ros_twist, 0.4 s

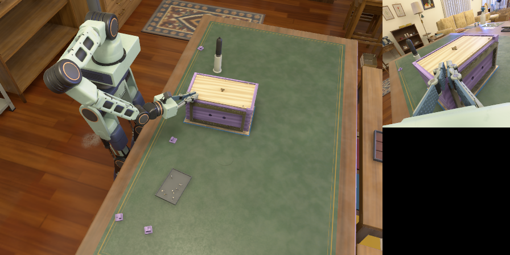R 413 8 936, 55 81 -21, 82 -57 0, 6. Base. Camera 738 -1001 2000, -20 60 -77, 95 31 -1

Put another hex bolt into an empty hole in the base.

twist: {linear: {x: 0.000, y: 0.000, z: -0.002}, angular: {x: 0.00, y: 0.00, z: 0.00}}
gripper: {position: 0.021}
cmd_vel: {linear: {x: 0.000, y: 0.000}, angular: {z: 0.000}}
